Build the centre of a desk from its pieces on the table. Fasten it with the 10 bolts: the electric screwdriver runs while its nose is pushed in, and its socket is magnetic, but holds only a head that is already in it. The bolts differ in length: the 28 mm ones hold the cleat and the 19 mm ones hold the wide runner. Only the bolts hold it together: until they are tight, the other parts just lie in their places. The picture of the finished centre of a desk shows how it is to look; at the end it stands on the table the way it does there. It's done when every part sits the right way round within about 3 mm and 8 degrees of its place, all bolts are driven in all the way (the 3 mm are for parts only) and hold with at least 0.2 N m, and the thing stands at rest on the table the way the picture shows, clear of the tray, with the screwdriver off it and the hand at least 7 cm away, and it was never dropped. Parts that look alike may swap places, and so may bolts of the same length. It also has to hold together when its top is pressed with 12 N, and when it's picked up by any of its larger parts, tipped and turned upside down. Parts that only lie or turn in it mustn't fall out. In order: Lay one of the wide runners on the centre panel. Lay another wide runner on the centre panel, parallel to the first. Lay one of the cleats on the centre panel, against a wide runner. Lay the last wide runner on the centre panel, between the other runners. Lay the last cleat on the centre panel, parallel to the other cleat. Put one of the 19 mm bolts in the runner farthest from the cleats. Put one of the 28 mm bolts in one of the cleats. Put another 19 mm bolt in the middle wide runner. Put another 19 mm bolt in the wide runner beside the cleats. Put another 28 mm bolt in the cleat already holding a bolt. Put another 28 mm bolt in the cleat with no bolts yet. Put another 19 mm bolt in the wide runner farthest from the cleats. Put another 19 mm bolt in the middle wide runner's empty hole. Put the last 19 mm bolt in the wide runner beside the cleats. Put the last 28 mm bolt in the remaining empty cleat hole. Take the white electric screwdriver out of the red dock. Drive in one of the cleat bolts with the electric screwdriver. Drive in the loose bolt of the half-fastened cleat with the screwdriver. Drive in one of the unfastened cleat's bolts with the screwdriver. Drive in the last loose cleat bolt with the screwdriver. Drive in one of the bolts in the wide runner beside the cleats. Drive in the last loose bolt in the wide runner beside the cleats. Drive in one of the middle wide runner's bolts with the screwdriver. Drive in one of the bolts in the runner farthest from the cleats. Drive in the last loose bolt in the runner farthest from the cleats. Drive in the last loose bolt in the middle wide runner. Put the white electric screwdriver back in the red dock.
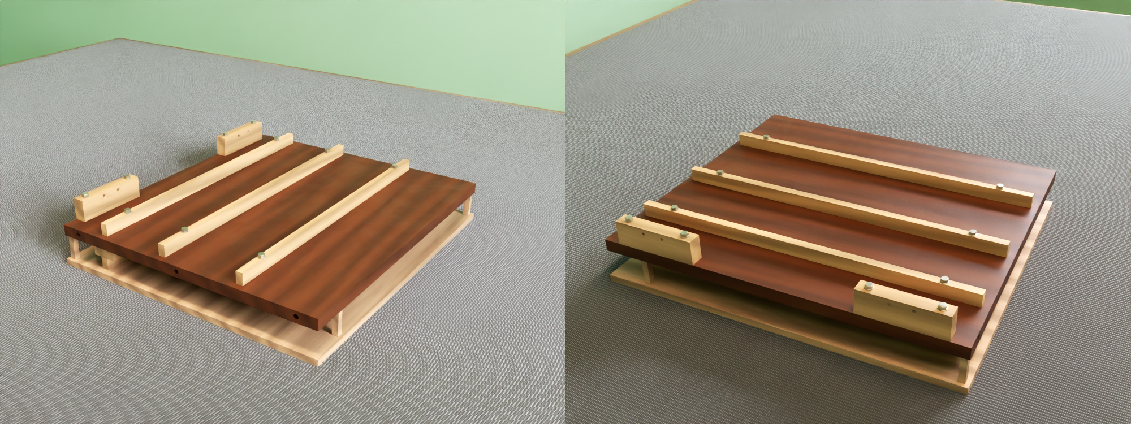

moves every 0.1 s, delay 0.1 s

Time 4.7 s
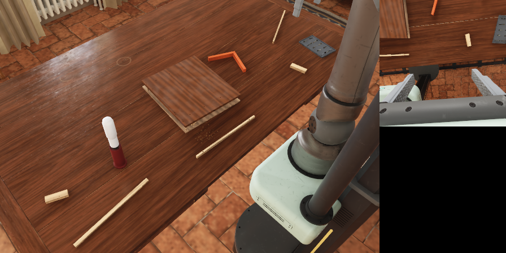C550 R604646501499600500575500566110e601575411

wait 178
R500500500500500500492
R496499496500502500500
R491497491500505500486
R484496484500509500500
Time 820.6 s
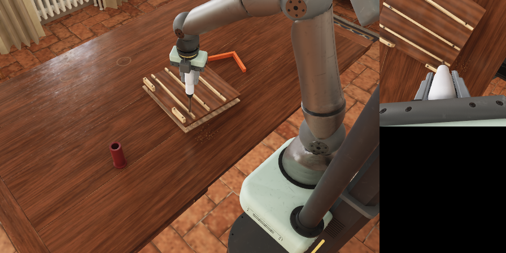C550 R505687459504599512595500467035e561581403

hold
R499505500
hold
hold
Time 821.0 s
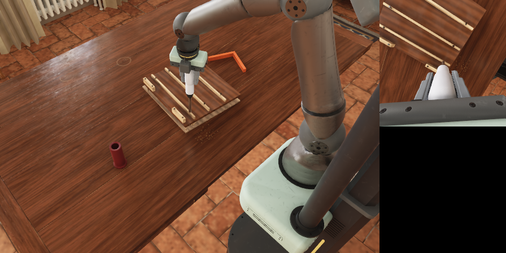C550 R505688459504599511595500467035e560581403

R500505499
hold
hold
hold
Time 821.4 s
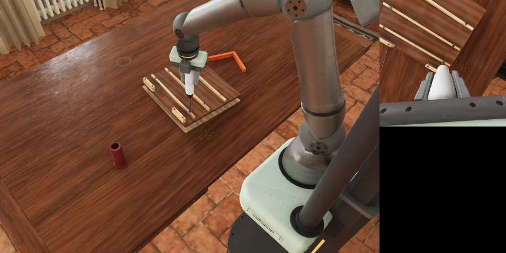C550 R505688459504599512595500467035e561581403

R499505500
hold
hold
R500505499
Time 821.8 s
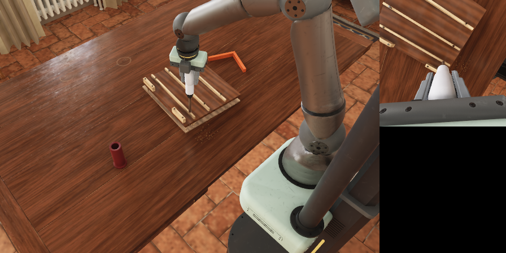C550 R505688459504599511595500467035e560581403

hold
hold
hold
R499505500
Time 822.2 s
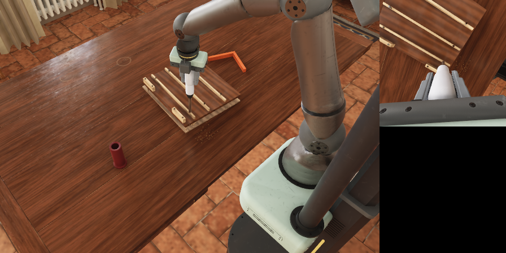C550 R505688459504599512595500467035e560581403

hold
hold
R500505499
hold
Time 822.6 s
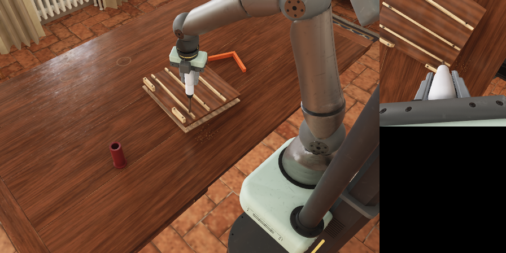C550 R505688459504599511595500467035e560581404

hold
R499506500
hold
hold
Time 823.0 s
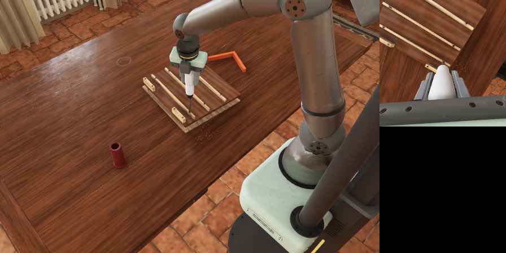C550 R505688459504599511595500467035e560581403

hold
hold
hold
hold
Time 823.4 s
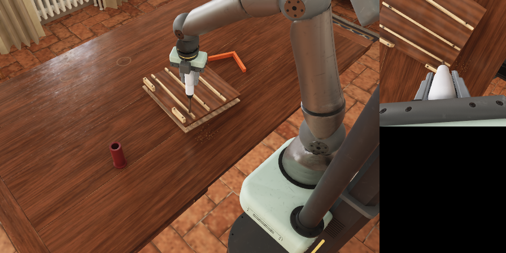C550 R505688459504599511595500467035e560581404

hold
hold
hold
hold
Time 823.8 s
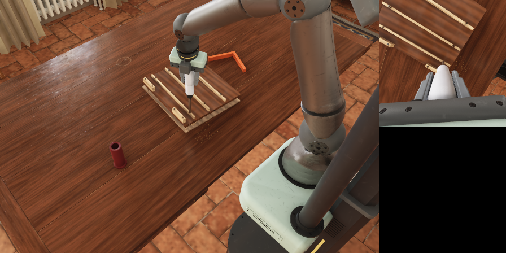C550 R505688459504599511595500467035e560581404

hold
R500506500
hold
hold
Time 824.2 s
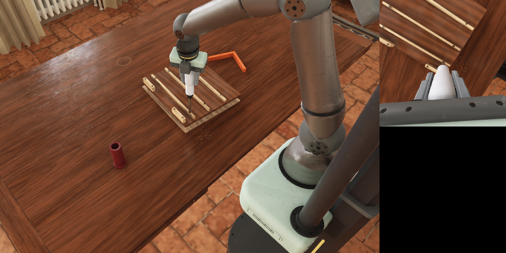C550 R505688459504599511595500468035e560581404

R499505499
hold
hold
R500506500
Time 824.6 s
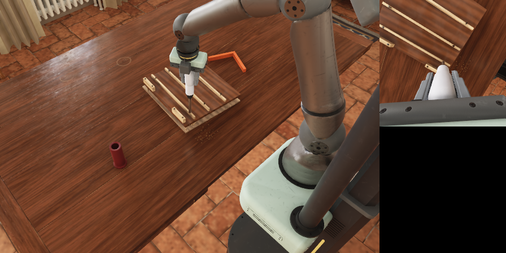C550 R505688459504599512595500467035e560581403

hold
hold
hold
hold
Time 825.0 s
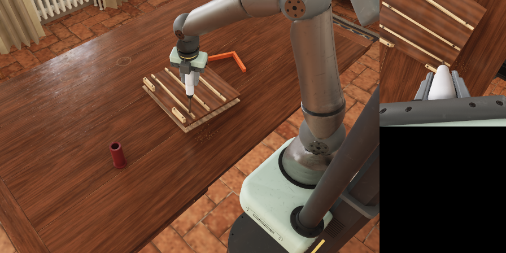C550 R505688459504599511595500467035e560581404

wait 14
R499503500
R499499500
R499496499
R499495499
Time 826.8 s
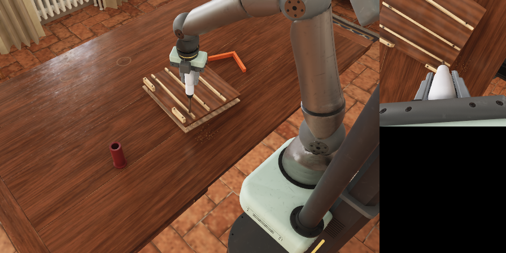C550 R505688459504599511595500467035e560581403

R499495499
R499494500
hold
hold
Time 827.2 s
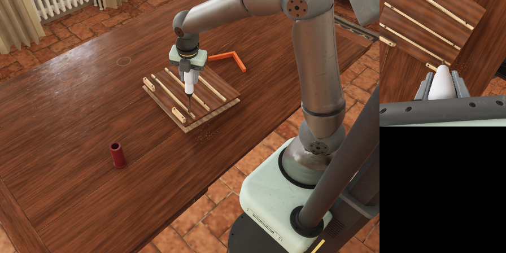C550 R504686459503599511595501468035e561580403

hold
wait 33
R500498500
R501496500
R503493501
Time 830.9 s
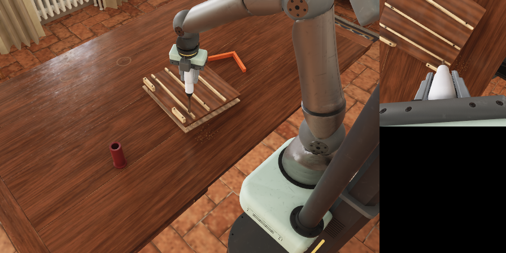C550 R504686459503599511595501467035e561580403

R506490505
R511489509
R516488513
R520490516
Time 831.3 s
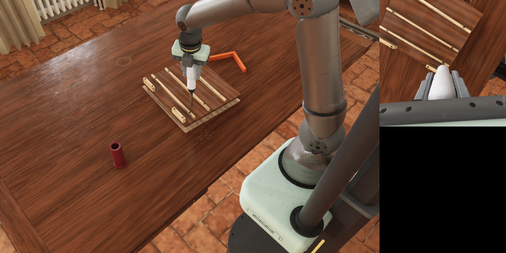C550 R507682461503599511595501467035e564579403

R522493517
R521496515
R516499511
R509500507
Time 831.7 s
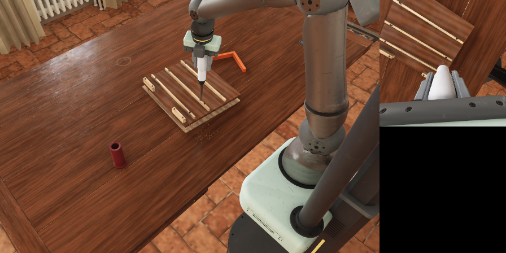C550 R517679468503599511595501467035e569578403

R505500503
hold
hold
hold
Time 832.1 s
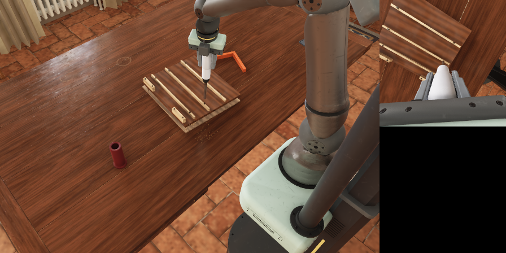C550 R519680470503599511595501467035e569578403

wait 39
R500500500
R500503499
R500507497
R500509497
R500508499
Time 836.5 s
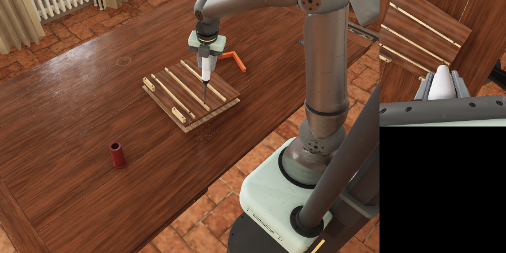C550 R519682469503599511595500467035e568578404

R500504500
R501502500
R501501499
hold
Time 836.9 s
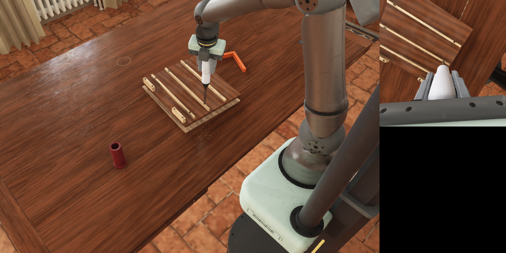C550 R519685469503599511595501467035e568579404

R500500500
hold
hold
hold
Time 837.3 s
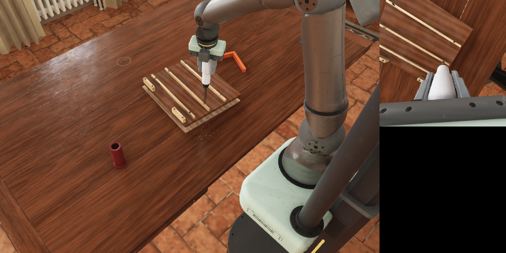C550 R519685469503599511595501467035e568579404

hold
hold
hold
hold
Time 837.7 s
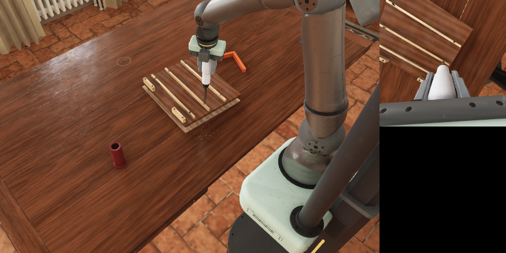C550 R519685469503599511595501467035e568579404

hold
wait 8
R500498500
R499497501
R499497501
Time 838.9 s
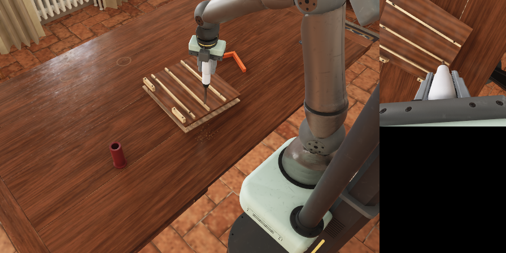C550 R519685469503599511595501467035e568579404

hold
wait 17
R500501500
R500504500
R500506500
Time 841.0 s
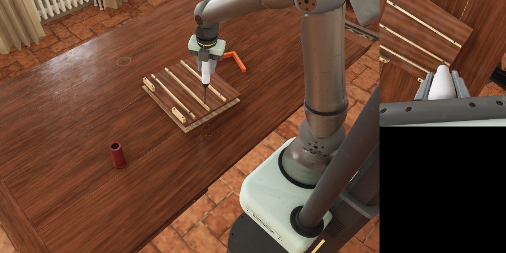C550 R519685469503599511595501467035e567579404

R500507500
R500505500
R500504500
R500504500
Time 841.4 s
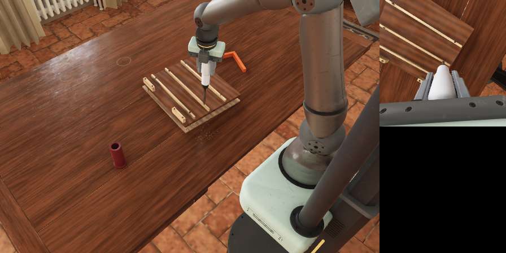C550 R519687469503599511595501467035e566579405

R501505500
R500505500
hold
hold
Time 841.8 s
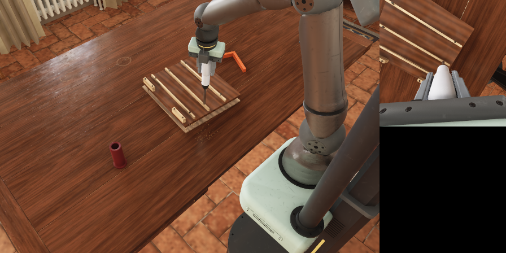C550 R519687469503599511595501467035e566579405

R500505500
hold
R500505500
hold
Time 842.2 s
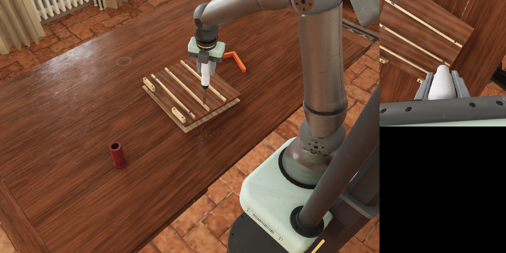C550 R519687469503599511595500467035e566579405

R500506500
hold
R500505500
hold
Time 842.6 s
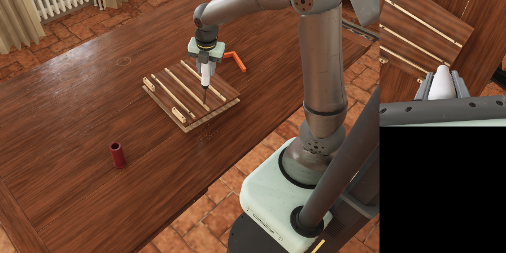C550 R519687469503599511595500467035e566579405

hold
R500505500
hold
R500505500
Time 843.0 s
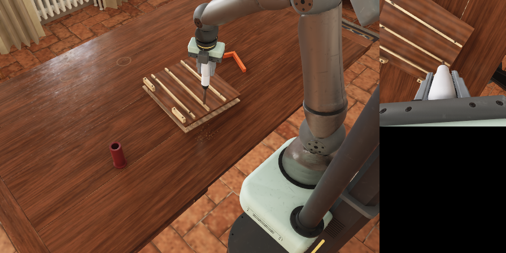C550 R519687469503599511595500467035e566579405

hold
R500506500
hold
hold
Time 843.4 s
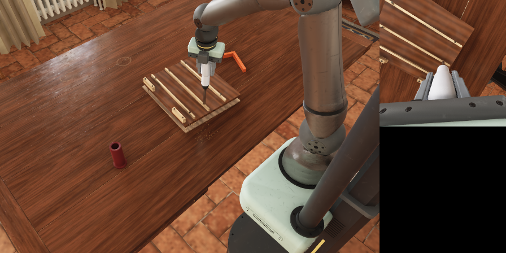C550 R519687469503599511595500467035e566579406

R500505500
hold
hold
hold
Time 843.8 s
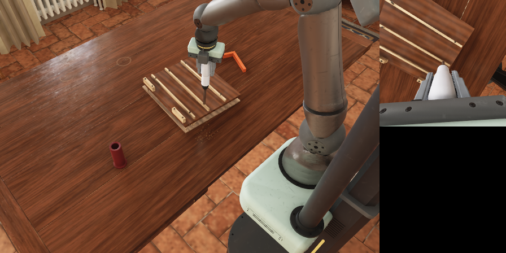C550 R519687469503599511595500467035e566579406

hold
Re502500503
hold
hold
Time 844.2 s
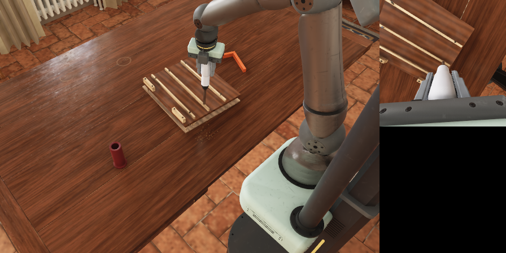C550 R519688469503599511595500468035e566579406

hold
hold
R500505500
hold
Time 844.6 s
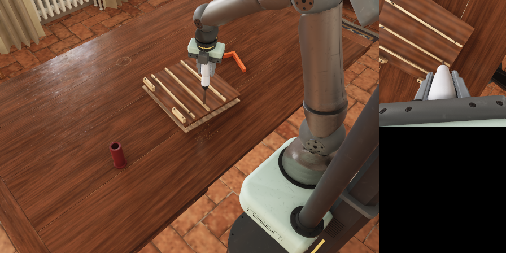C550 R519688469503599511595500468035e566579406

R500506500
hold
hold
R500505500
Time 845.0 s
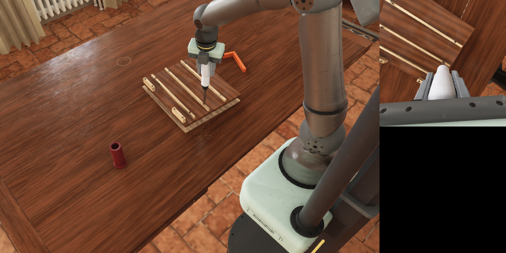C550 R519688469503599511595500468035e566579406

hold
R500505500
R500506500
hold
